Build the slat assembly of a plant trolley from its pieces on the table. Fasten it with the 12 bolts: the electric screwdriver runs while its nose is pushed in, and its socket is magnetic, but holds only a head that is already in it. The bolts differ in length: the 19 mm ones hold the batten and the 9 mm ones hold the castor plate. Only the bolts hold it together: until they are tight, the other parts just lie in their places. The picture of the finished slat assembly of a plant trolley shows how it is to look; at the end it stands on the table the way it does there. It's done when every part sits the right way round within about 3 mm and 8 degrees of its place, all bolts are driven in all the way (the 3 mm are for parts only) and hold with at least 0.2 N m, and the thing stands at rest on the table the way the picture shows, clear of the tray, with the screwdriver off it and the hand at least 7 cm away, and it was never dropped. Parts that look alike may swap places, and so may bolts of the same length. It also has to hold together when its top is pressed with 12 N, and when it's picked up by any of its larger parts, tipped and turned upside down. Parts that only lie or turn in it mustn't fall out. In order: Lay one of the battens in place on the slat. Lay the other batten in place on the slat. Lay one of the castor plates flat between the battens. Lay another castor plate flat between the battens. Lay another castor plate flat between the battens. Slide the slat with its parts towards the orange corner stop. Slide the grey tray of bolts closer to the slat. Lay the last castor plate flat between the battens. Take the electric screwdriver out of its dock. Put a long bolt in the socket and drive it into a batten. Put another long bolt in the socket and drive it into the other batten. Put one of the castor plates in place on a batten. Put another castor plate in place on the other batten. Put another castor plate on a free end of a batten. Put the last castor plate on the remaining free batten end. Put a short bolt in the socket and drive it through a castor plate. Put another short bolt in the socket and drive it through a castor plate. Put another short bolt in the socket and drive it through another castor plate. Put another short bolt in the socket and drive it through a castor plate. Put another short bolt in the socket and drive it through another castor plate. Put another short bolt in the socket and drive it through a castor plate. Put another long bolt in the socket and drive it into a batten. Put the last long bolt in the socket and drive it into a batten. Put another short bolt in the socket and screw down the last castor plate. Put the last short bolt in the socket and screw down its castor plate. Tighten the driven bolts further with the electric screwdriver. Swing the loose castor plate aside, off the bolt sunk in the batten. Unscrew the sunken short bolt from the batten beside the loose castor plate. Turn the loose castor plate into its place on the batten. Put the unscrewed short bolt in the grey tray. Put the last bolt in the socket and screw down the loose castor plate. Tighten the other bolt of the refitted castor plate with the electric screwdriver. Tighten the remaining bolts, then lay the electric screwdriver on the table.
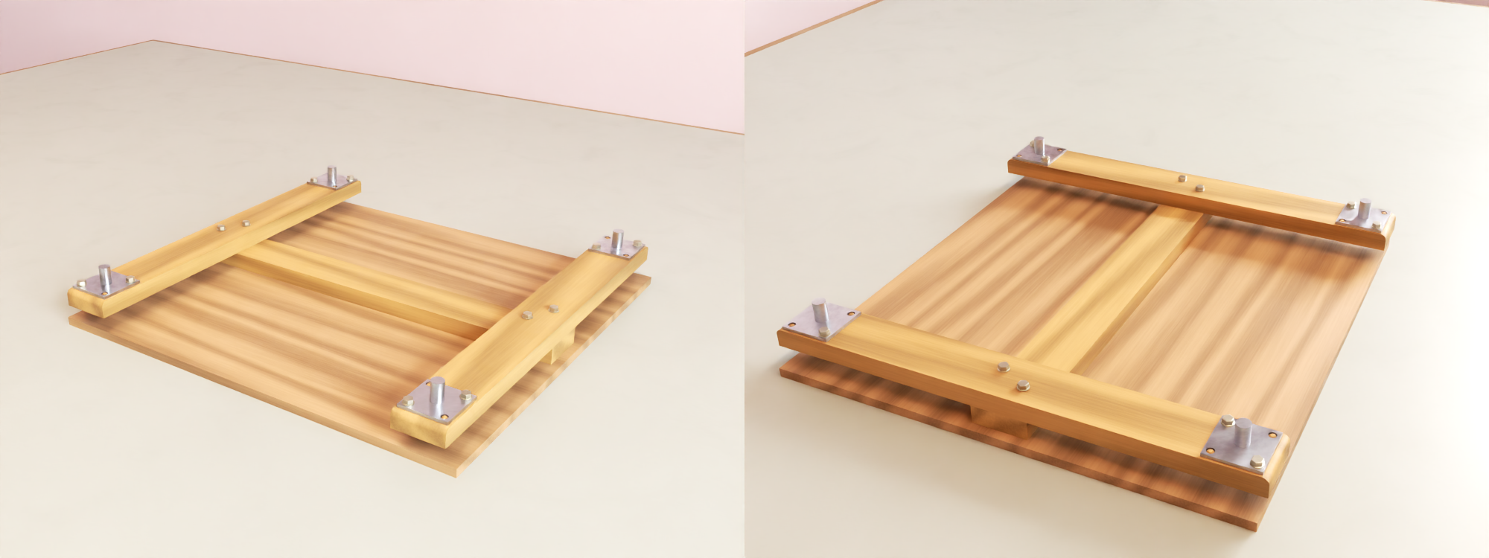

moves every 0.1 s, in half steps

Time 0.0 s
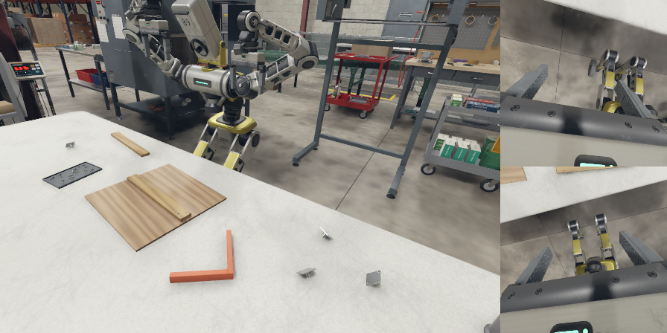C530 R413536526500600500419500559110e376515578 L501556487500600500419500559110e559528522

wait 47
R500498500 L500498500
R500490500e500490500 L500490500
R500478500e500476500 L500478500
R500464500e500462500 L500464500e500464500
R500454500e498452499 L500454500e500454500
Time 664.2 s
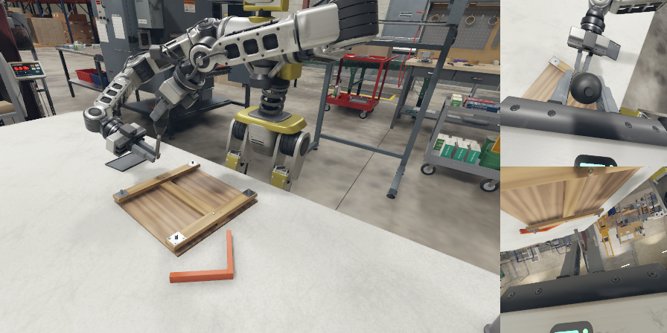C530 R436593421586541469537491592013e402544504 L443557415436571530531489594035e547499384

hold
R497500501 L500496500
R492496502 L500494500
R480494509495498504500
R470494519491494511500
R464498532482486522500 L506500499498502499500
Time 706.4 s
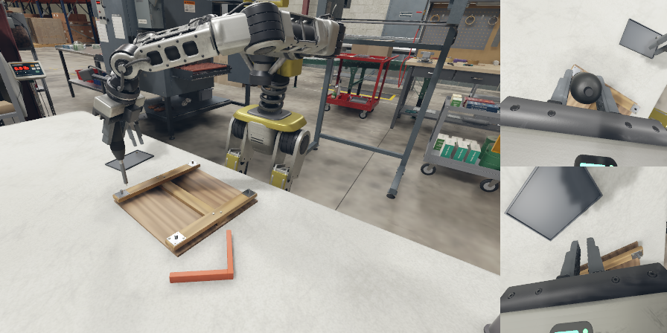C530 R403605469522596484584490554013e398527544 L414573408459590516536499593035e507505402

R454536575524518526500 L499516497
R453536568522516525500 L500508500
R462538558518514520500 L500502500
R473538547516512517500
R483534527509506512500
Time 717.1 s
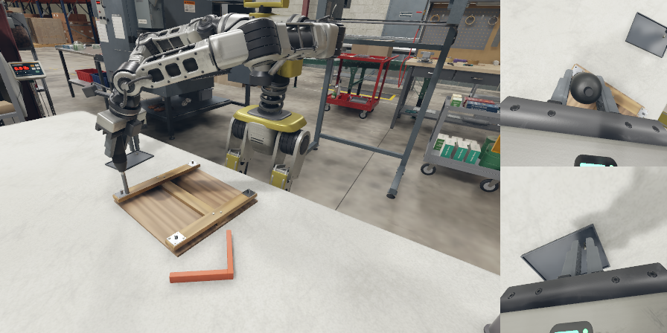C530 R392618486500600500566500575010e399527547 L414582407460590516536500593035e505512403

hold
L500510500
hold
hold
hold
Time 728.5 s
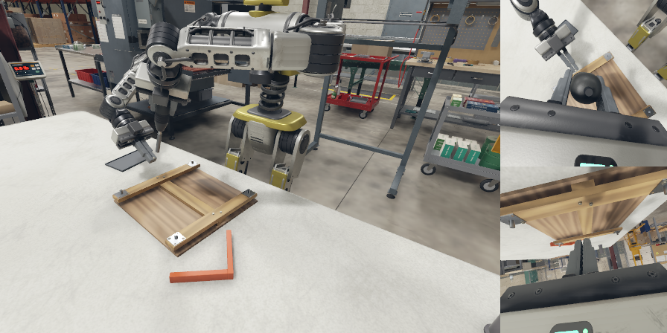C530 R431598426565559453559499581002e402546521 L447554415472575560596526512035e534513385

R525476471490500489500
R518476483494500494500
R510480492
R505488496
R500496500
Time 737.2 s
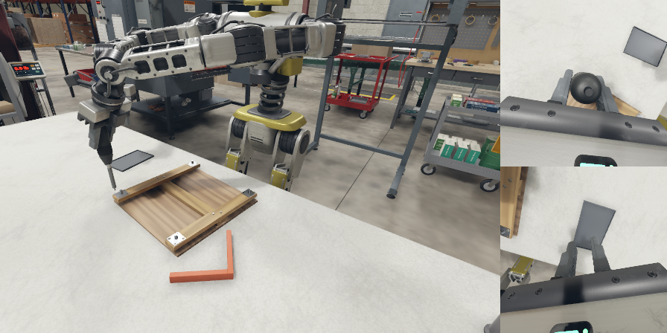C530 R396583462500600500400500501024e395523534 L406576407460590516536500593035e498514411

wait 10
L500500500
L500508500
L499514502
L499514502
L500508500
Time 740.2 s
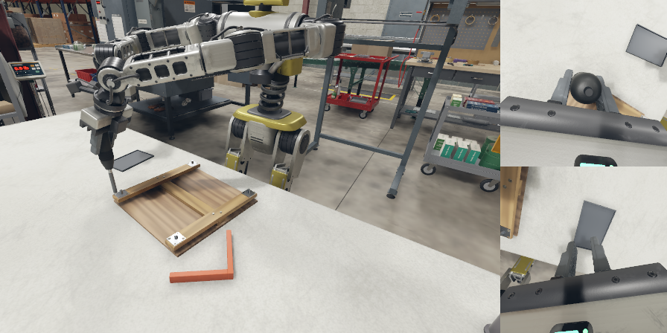C530 R396583462500600500400500501024e395523534 L406580407459590516536500593035e498517412

hold
hold
hold
hold
hold
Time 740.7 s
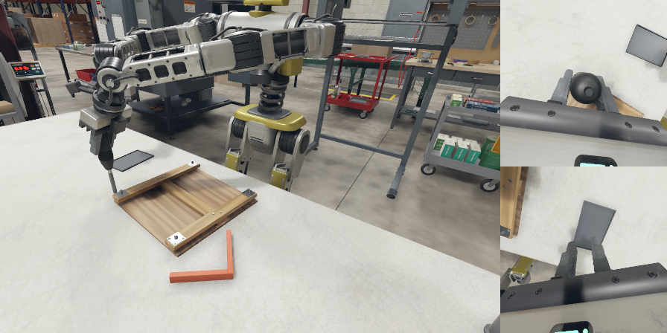C530 R396583462500600500400500501024e395523534 L406580407460590516536500593035e497517412

hold
hold
hold
L500500500
L500502500
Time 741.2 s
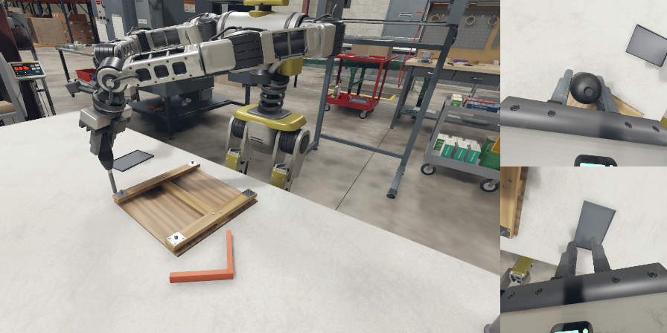C530 R396583462500600500400500501024e395523534 L406580407460590516536500593035e497517412

L500504500
L500506500
L500510500
L500512500
R500502500 L500512500
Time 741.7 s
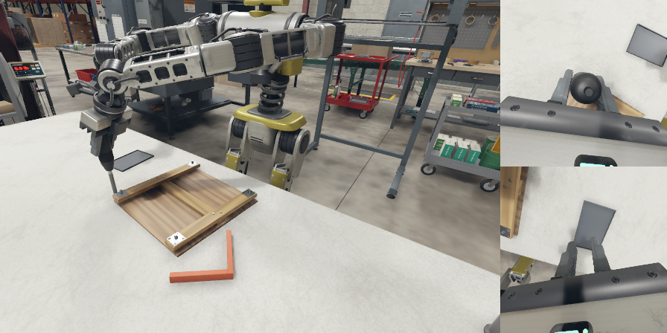C530 R396582462500600500400500501024e395523534 L406581407459590516536500593035e497518413

hold
hold
hold
hold
hold
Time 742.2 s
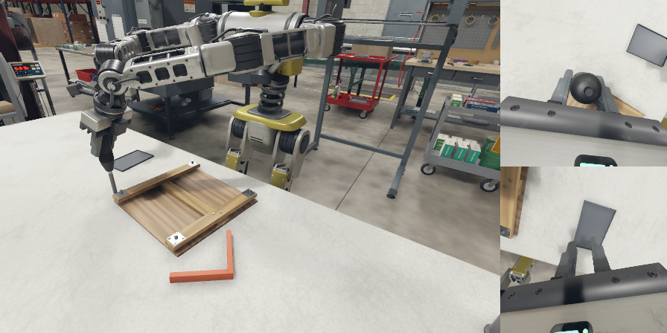C530 R397583462500600500400500501024e395523534 L406581407459590516536500593035e497518413

hold
hold
hold
L499510502
hold
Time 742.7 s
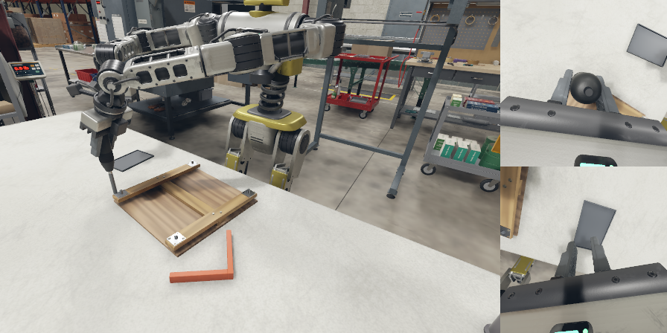C530 R397583462500600500400500501024e395523534 L406581407459590516536500593035e497518413

hold
hold
hold
hold
hold
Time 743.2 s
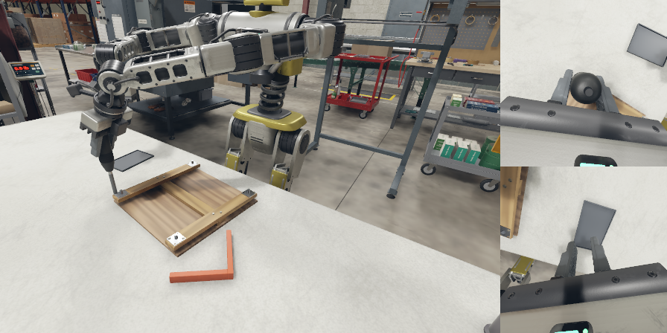C530 R397583462500600500400500501024e395523534 L406581407460590516536500593035e497518413

hold
L499510502
hold
hold
hold
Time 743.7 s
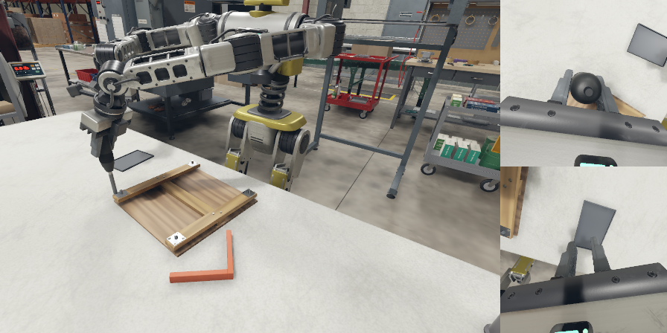C530 R397583462500600500400500501024e395523534 L406581407460590516536500593035e497518413

L500510500
hold
hold
L500510500
hold
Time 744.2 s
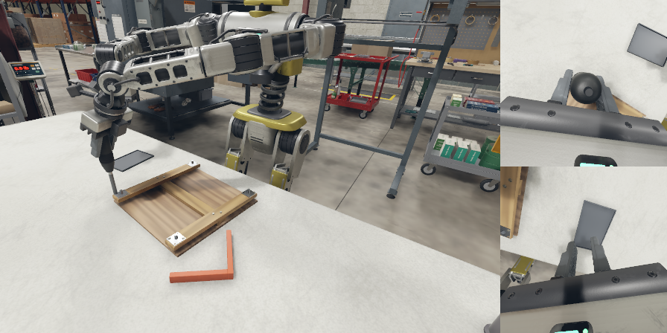C530 R397583462500600500400500501024e395523534 L406582407460590516536500593035e497519413

hold
L499510502
hold
hold
L500510500
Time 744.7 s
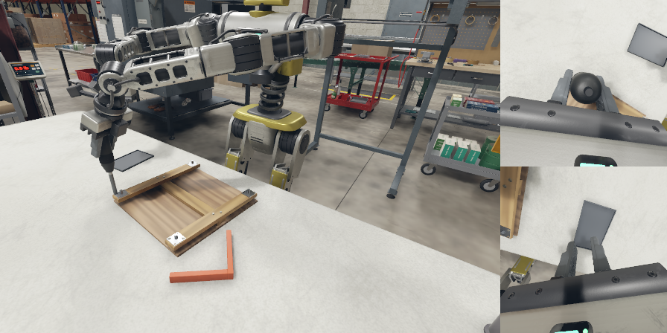C530 R397583462500600500400500501024e395523534 L406582407460590516536500593035e497519413

hold
hold
hold
hold
hold
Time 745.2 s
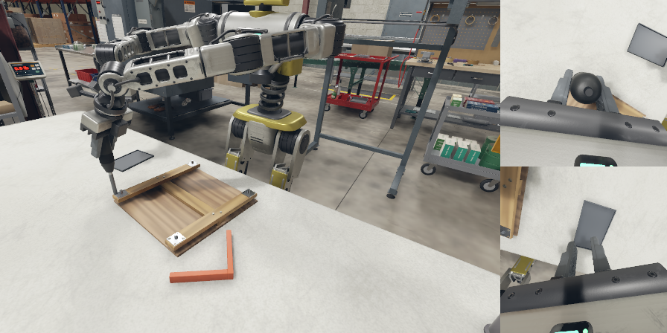C530 R397583462500600500400500501024e395523534 L406582407460590516536500593035e497519413

hold
hold
L500512500
hold
hold
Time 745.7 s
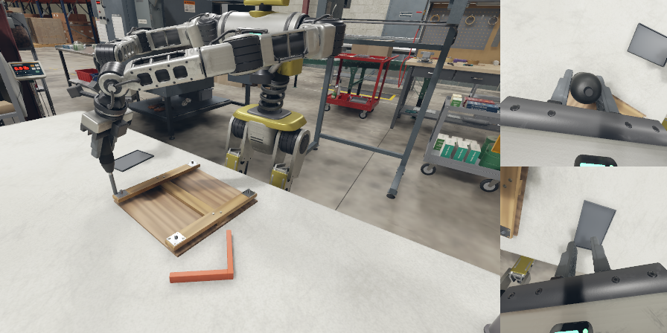C530 R397583462500600500400500501024e395523534 L406582407459590516536500593035e497519413

hold
hold
hold
hold
hold
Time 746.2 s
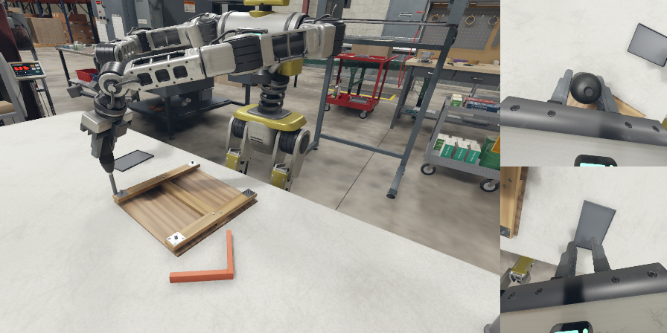C530 R397583462500600500400500501024e395523534 L406582407459590516536500593035e497519413

hold
hold
hold
hold
hold
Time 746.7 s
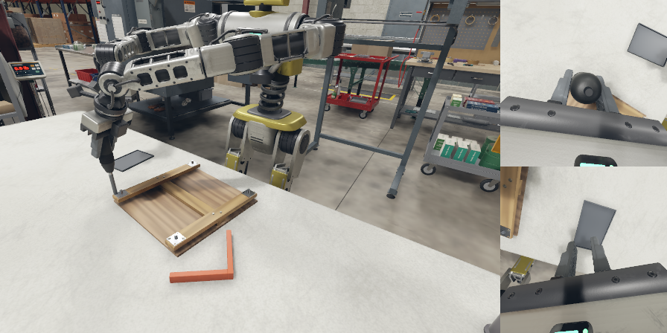C530 R397583462500600500400500501024e395523534 L406582407459590516536500593035e497519413

hold
hold
hold
hold
hold
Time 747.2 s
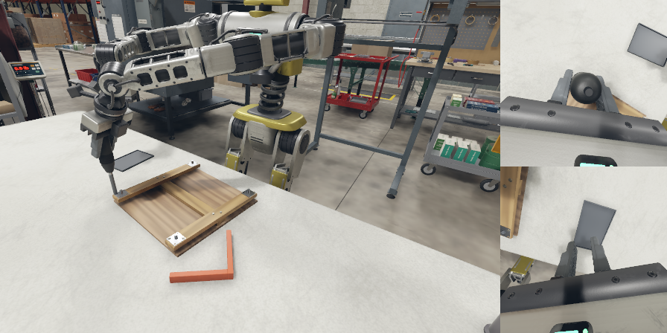C530 R397583462500600500400500501024e395523534 L406582407459590516536500593035e497519413

hold
hold
hold
hold
hold
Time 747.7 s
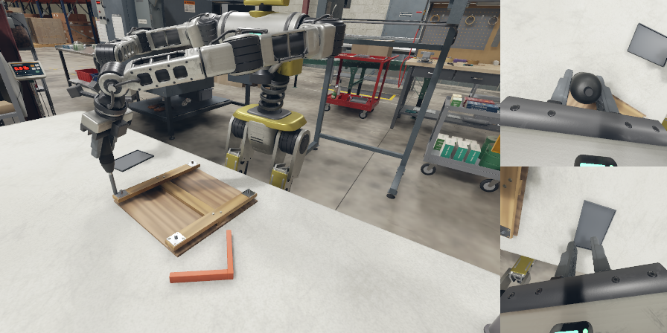C530 R397583462500600500400500501024e395523534 L406582407459590516536500593035e497519413

hold
hold
hold
hold
hold
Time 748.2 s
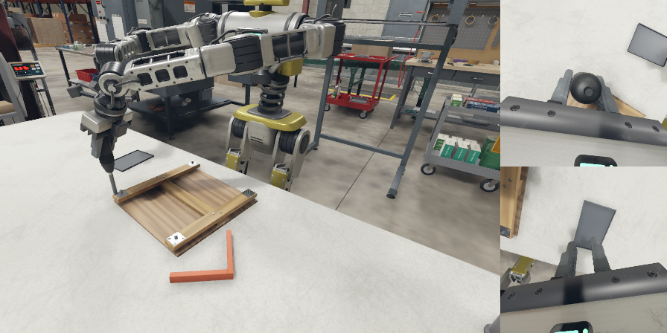C530 R397583462500600500400500501024e395523534 L406582407459590516536500593035e497519413

hold
hold
hold
hold
hold
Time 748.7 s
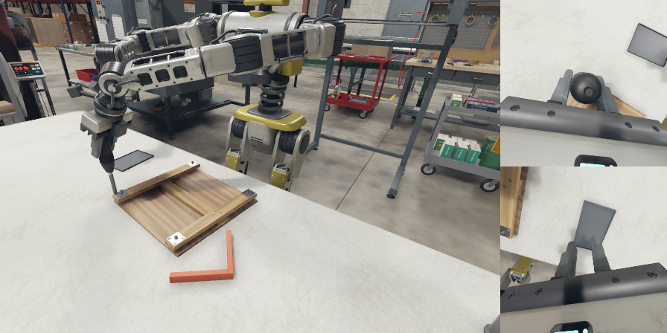C530 R397583462500600500400500501024e395523534 L406582407459590516536500593035e497519413

hold
hold
hold
hold
hold
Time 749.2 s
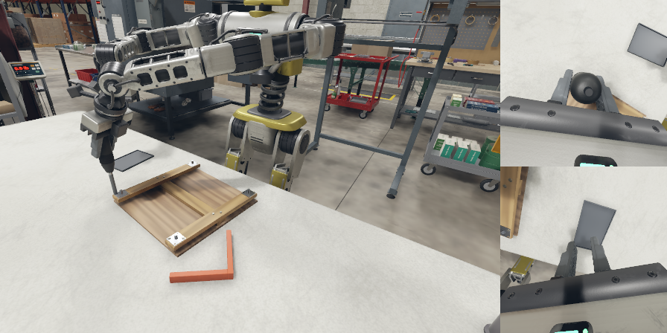C530 R397583462500600500400500501024e395523534 L406582407459590516536500593035e497519413

hold
hold
hold
hold
hold
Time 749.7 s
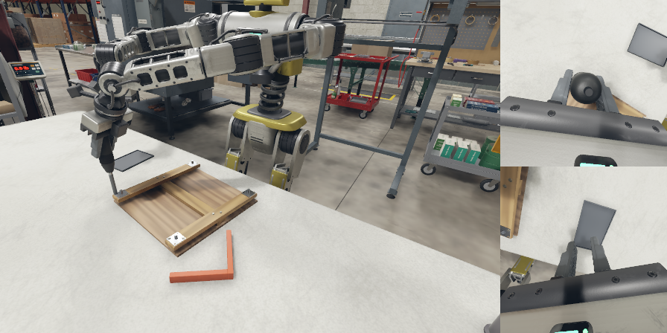C530 R397583462500600500400500501024e395523534 L406582407459590516536500593035e497519413

hold
hold
hold
hold
hold
